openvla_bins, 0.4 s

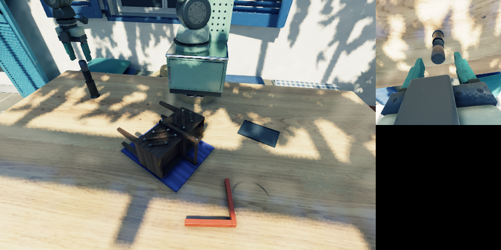R -476 -300 789, -2 75 66, -99 -10 9, 65. Camera 502, 1 -75 -66

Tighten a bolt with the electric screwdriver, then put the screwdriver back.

127 156 152 128 128 128 122
